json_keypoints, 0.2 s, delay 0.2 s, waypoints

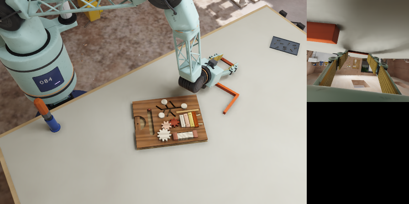R 490 825 26, -21 90 -38, -97 -23 0, 84. Base. Camera 1094 -7 1103, -47 29 -83, 54 84 -1
{"arm": {"points": [515.2, 716.9, 71.5, 540.7, 836.9, 26.1, 439.4, 813.2, 25.9]}, "base": [0.0, 0.0, 0.000]}

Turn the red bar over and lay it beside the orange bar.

{"arm": {"points": [515.2, 717.0, 80.7, 536.0, 835.7, 35.1, 444.1, 814.3, 35.0]}, "base": [0.0, -0.1, 0.000]}
